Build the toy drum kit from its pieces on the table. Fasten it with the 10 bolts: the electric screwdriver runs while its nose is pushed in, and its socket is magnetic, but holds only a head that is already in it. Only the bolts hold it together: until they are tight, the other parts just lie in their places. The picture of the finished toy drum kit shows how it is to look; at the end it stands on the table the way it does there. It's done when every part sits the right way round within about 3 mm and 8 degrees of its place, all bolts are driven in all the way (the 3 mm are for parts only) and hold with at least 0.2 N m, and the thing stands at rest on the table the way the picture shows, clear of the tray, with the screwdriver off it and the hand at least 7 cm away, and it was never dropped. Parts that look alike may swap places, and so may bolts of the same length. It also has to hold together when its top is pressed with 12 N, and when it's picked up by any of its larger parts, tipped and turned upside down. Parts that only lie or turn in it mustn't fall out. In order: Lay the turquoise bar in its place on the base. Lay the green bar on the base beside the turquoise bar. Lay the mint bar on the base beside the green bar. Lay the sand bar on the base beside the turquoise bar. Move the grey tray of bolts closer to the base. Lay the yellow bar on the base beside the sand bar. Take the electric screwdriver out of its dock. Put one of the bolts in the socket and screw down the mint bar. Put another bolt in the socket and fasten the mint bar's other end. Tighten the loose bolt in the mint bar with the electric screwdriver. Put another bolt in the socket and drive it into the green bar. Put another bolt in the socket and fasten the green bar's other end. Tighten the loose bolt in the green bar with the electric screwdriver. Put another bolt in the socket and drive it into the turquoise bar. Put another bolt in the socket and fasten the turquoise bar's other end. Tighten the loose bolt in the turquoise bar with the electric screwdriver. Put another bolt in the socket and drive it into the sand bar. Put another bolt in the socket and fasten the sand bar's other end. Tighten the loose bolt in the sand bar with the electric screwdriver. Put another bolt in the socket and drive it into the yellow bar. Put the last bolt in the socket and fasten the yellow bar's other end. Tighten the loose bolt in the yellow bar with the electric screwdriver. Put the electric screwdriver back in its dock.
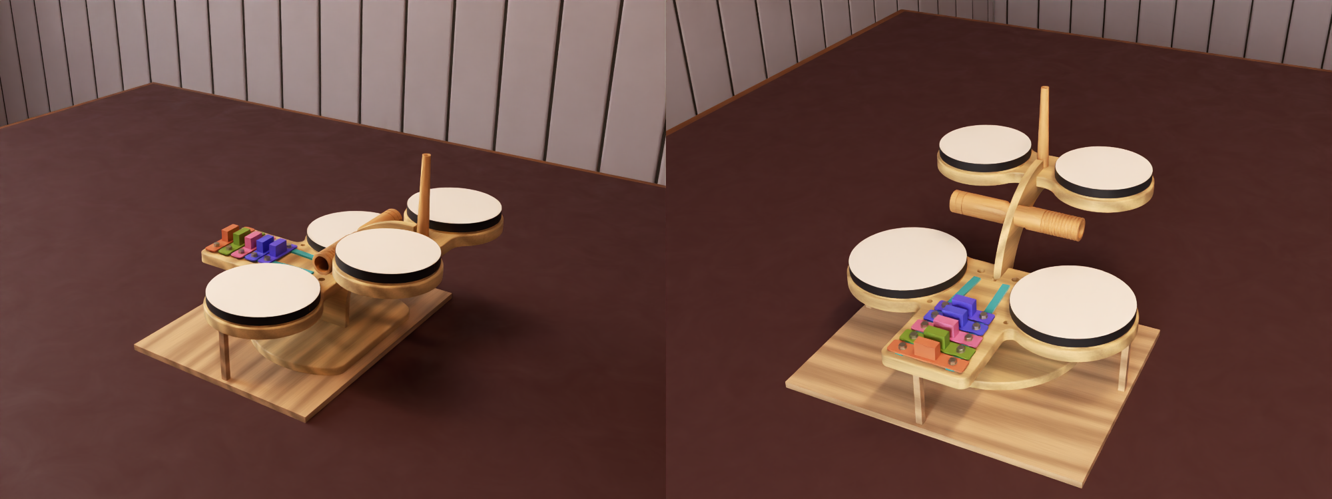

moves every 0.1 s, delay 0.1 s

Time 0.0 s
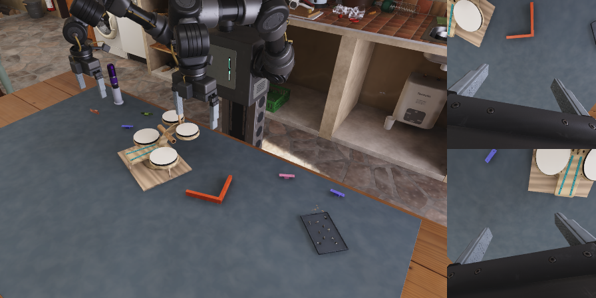C538 R382634503500600500582500442110e385565565 L482616430500600500581500442110e529553473

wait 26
R500499500 L500499500
R500497500 L500497500
R500492500e500492500 L500492500e500492500
R500486500e499485500 L500486501e502485499
R500480500e499479500 L500480501e502479498
R501476501e499476500 L501476500e501476499
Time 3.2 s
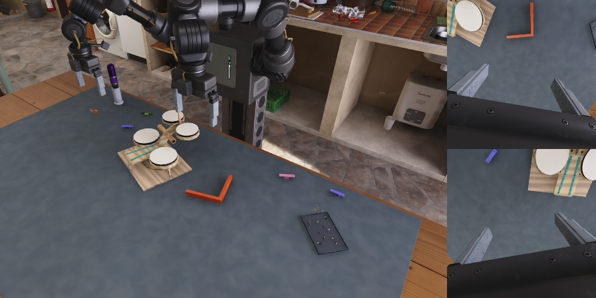C538 R382631503500600500582500442110e385561565 L482613430500600500581500442110e528550473

R500472501e499472500 L500472500e500471500
R500468500e499467500 L500468500e500467499
R500465500e498464500 L500465501e501463498
R501462500e497459499 L500461500e501459496
R501461500e494457499 L500460500e502455494
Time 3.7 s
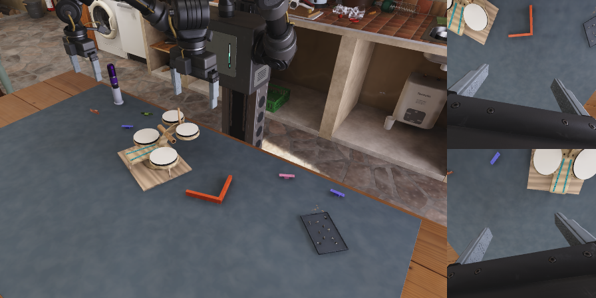C538 R382615503500600500582500442110e387544566 L482597431499600500581500442110e528534475

R500460500e492454498 L499460500e503451490
R500461499e489451497 L499461499e504448487
R500463499e486450497 L499462499e505446483
R500465499e482451496 L499463499e506445480
R500468499e479452496 L498467499e506446477
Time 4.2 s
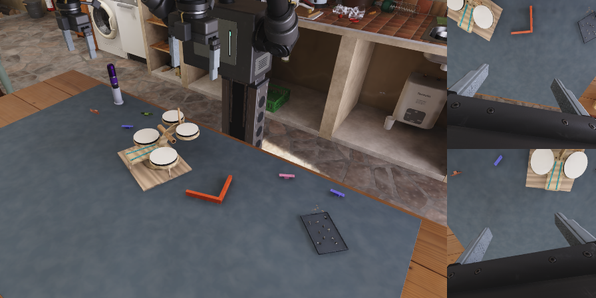C538 R382595503500600498582499442110e391528566 L482577431497600498581502442110e527519479

R500471499e477454495 L498471498e506448474
R500476499e476457495 L498475498e507450472
R500481499e475462495 L498479498e508455472
R500487499e475469495 L498485499e507461472
Re477475495 Le507469474
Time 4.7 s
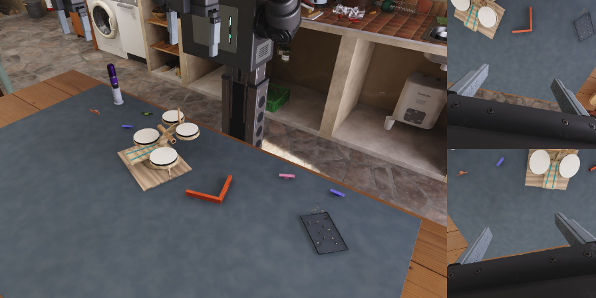C538 R382583504500600498582499442110e390516566 L482565431497600498581502442110e527507478

Re480483496 Le506477478
Re485488497 L499499498e505483483
Le503489489
R500499500 L500499500
hold
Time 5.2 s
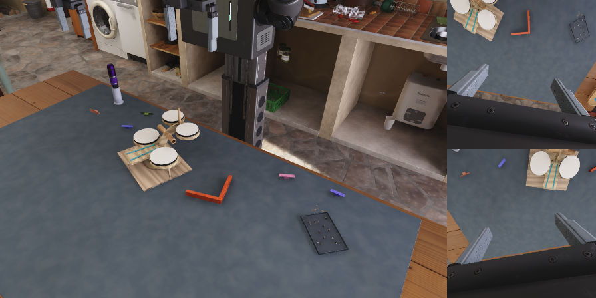C538 R382582503500600500582500442110e385512565 L482564430500600500581500442110e529501473

hold
hold
hold
hold
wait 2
L502502501500502500500
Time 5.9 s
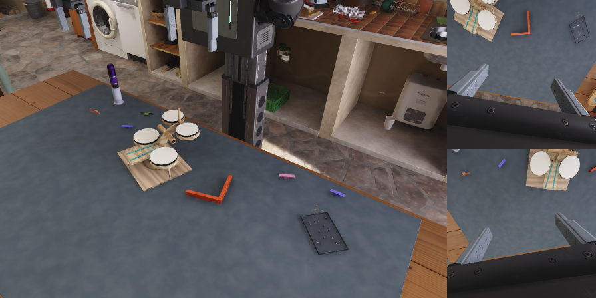C538 R382582503500600500582500442110e385512565 L482564430500600500581500442110e529501473

L507510503501506500500e515498496
L513520505501512500497
L520530508502519500500
L526538510503524501495e541509483
L529543512503527501506
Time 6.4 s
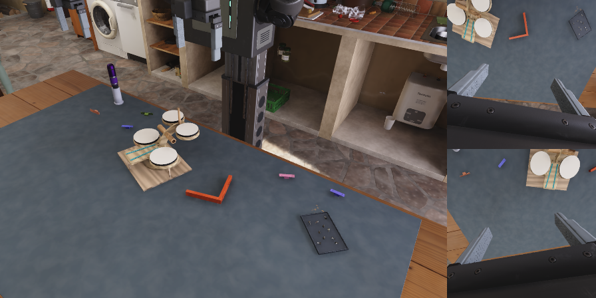C538 R382582503500600500582500442110e385512565 L487573433501600502568501427105e542503467

L530545513503528501500
L530545514504529501500
L531546514504529502496e537527479
L531547515504529502500e536532478
L531547514503529502494e534535479
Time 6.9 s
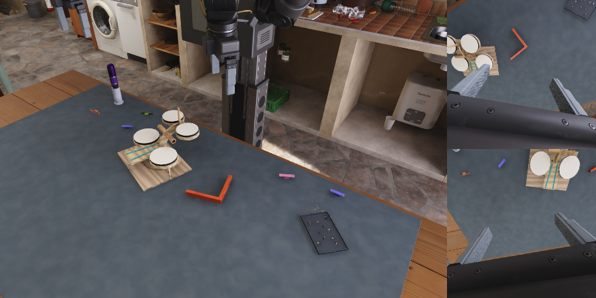C538 R382582503500600500582500442110e385512565 L503596440500600507524507403102e561514458

L531547514503529502500
L531547514504529503500e529534485
L530547515504529503500e529540485
L529546514504529503496
L531546514503528504500
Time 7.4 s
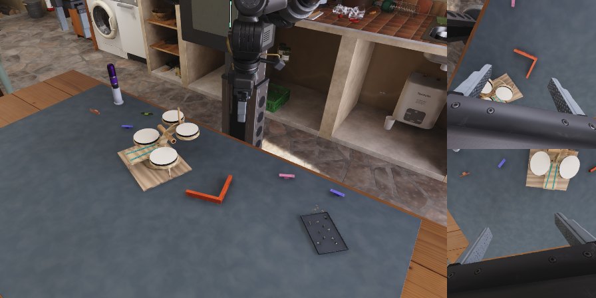C538 R382582503500600500582500442110e385512565 L518620447501599513473513405096e576533450

L531546514503528504500e526536495
L530547515503529504500e526543495
L529548514504529505496
L530548513504529505500e525543499
L530548513503528505500
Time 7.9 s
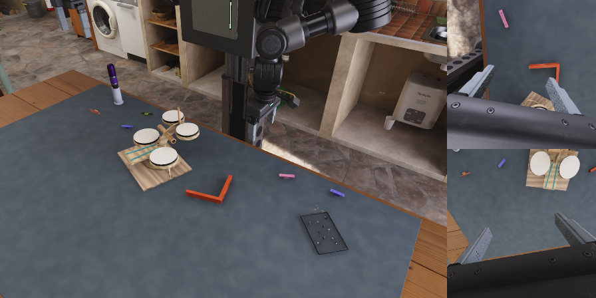C538 R382582503500600500582500442110e386512565 L532642453501598518433514427092e586548448

L530547514503528505500e523538505
L530546514503529506496
L530545514504529507500e522535509
L530546514504529507500
L530548514503528507500e517531510
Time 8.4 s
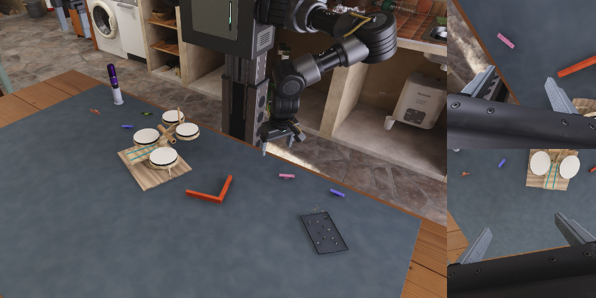C538 R382582503500600500582500442110e386512565 L547666459502597523405509469088e597567450

L527545513502525506497
L521538510502519505500
L514531506502513504500e503517504
L508525503501507502500
L503517501
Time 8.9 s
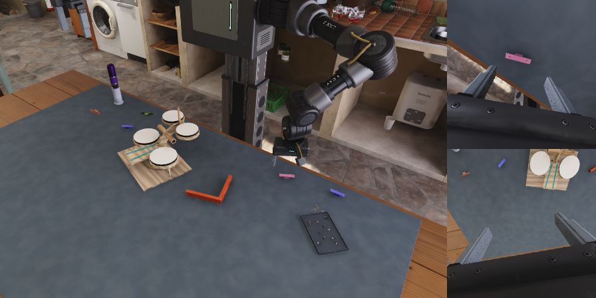C538 R382582503500600500582500442110e386512565 L559687465502596528400500507085e602580453

L500509500
hold
hold
hold
hold
